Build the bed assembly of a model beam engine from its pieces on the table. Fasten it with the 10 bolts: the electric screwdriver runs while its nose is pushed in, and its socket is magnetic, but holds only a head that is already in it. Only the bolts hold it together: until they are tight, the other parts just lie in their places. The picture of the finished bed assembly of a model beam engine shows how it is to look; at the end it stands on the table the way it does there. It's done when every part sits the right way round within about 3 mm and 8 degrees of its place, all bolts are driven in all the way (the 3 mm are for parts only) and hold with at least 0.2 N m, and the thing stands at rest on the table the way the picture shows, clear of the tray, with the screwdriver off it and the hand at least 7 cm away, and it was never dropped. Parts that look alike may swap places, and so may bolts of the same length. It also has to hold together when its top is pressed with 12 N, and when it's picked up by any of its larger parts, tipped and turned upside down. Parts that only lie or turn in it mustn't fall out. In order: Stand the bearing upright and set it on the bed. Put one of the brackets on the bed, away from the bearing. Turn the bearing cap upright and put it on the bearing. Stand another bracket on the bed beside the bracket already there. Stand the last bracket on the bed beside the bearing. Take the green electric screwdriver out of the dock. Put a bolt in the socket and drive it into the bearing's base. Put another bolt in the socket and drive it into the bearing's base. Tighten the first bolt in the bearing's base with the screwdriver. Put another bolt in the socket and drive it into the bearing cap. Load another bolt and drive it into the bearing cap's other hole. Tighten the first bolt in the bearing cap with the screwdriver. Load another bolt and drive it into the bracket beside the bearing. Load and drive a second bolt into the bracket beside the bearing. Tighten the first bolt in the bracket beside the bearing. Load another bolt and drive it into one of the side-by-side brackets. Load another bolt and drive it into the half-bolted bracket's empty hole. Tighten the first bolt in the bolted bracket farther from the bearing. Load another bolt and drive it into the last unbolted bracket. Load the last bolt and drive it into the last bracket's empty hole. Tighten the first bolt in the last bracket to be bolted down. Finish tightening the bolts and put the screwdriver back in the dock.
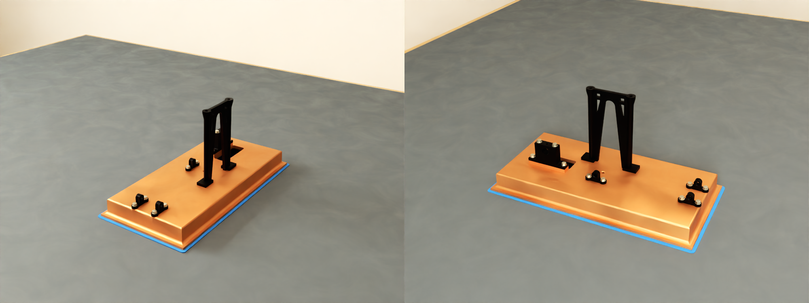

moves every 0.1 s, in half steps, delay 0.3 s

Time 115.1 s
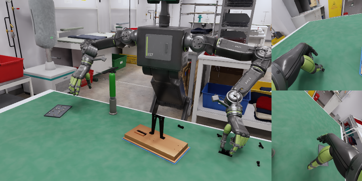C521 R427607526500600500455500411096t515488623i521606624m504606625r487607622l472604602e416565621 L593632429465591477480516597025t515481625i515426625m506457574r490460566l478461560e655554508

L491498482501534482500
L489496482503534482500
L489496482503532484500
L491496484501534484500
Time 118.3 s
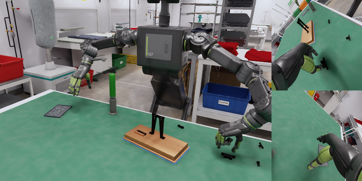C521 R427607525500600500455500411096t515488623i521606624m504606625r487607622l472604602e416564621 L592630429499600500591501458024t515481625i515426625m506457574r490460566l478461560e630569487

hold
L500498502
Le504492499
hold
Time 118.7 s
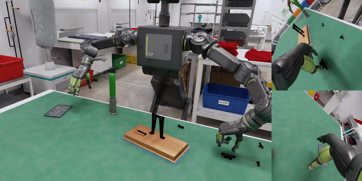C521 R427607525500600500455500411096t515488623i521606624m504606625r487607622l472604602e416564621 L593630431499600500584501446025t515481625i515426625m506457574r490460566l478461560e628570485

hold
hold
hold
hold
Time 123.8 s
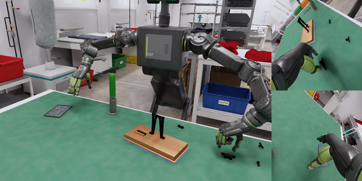C521 R427607525500600500455500411096t515488623i521606624m504606625r487607622l472604602e416565621 L593630430500600500595500468025t515481625i515426625m506457574r490460566l478461560e633568488

L500498500500464502500
L500498500498464500500
L500498500498466500500
L500498498500466500500
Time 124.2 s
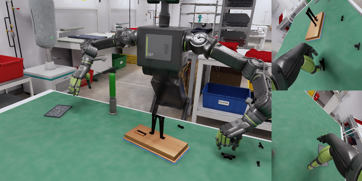C521 R427607525500600500455500411096t515488623i521606624m504606625r487607622l472604602e416565621 L592630430499600501600501496024t515481625i515426625m506457574r490460566l478461560e639567493

L500498498500464500500
L500500498500464500500
L500500498500464500500
L500500498498464498500
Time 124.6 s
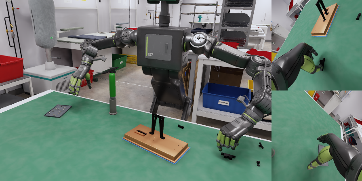C521 R427607525500600500455500411096t515488623i521606624m504606625r487607622l472604602e416565621 L593630429500600501596500526024t515481625i515426625m506457574r490460566l478461560e646563498

L500498500499464496500
L500498500499464496500
L498498500499466496500
L498498498501466494500
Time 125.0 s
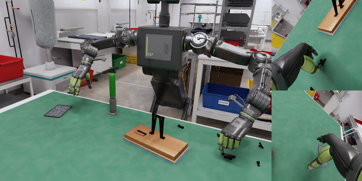C521 R427607525500600500455500411096t515488623i521606624m504606625r487607622l472604602e416565621 L593631428501600501587499549024t515481625i515426625m506457574r490460566l478461560e648560500

L498498498501464494500
L496498499499464492500
L498498500500466490500
L498498498502466490500
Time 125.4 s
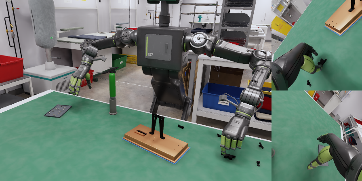C521 R427607526500600500455500411096t515488623i521606624m504606625r487607622l472604602e416565621 L593631428505600502571495570024t515481625i515426625m506457574r490460566l478461560e650557501

L499498496502464490500
L496498497500466488500
L498498498501466486500e481512482
L498498498503466486500
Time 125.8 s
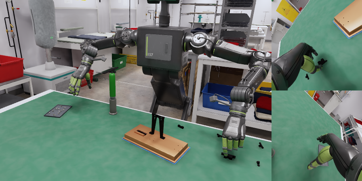C521 R427607526500600500455500411096t515488623i521606624m504606625r487607622l472604602e416565621 L592631427512599505547490588024t515481625i515426625m506457574r490460566l478461560e648559500

L498498498503468484500
L498500498503468484500
L499500496503468484500
L499500496503468484500
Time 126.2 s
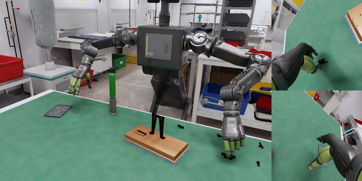C521 R427607526500600500455500411096t515488623i521606624m504606625r487607622l472604602e416564621 L592631427521597511522485596024t515481625i515426625m506457574r490460566l478461560e643563496

L498500498503468484500
L498500498503468484500
L498500498503468482500
L498498498503468482500
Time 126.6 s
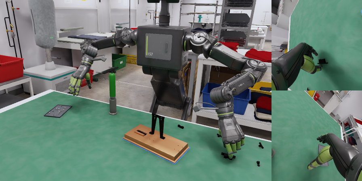C521 R427607525500600500455500411096t515488623i521606624m504606625r487607622l472604602e416564621 L592631426527595518499482598024t515481625i515426625m506457574r490460566l478461560e638567492

L500500498503468484500
L500500498503468484500
L500500498503468484500
L499498496503468484500
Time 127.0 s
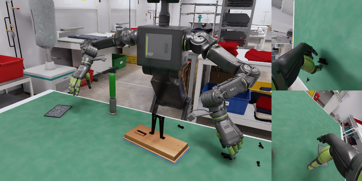C521 R427607525500600500455500411096t515488623i521606624m504606625r487607622l472604602e416564621 L592631425533590529469481593024t515481625i515426625m506457574r490460566l478461560e626573485

L500500498503468484500
L501500496503470484500
L501500496503470484500
L500498498503468484500
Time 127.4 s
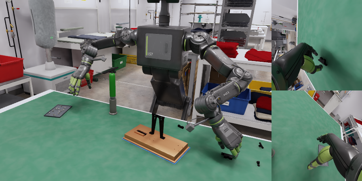C521 R427607525500600500455500411096t515488623i521606624m504606625r487607622l472604602e416564621 L592632425535585540445484582024t515481625i515426625m506457574r490460566l478461560e615576481

L500500498503468484500
L500500498503468484500
L500498498503470484500
L500498498503474486500
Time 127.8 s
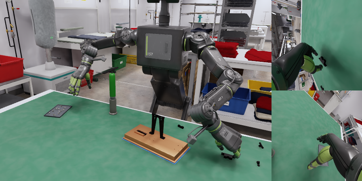C521 R427607525500600500455500411096t515488623i521606624m504606625r487607622l472604602e416564622 L592632424534579551425490565024t515481625i515426625m506457574r490460566l478461560e602576477

L502500498500478490500
L502500500499484492500
L502498500
hold
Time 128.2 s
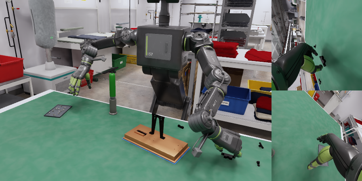C521 R427607525500600500455500411096t515488623i521606624m504606625r487607622l472604602e416564622 L592632424531575558413497550024t515481625i515426625m506457574r490460566l478461560e591575475

hold
hold
hold
hold
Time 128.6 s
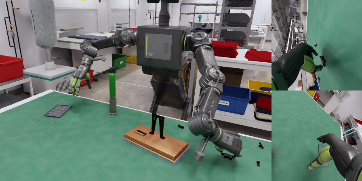C521 R427607526500600500455500411096t515488623i521606624m504606625r487607622l472604602e416564622 L592632424530575560411499545024t515481625i515426625m506457574r490460566l478461560e584574475

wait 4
L503502505
L505504507
L507506507
L507506507500498500500
L505506507
L505506507
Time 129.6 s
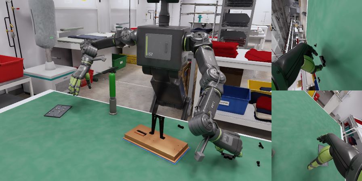C521 R427607526500600500455500411096t515488623i521606624m504606625r487607622l472604602e416564622 L593633424530575560411499545024t515481625i515426625m506457574r490460566l478461560e586575475

L507508507
L507508507
L505506507
L503506505
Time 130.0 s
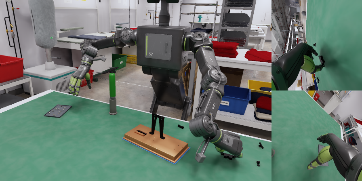C521 R427607526500600500455500411096t515488623i521606624m504606625r487607622l472604602e416564622 L593634425529575560411499545024t515481625i515426625m506457574r490460566l478461560e587576475

L504508503
L502510502
L502510502
L502508502
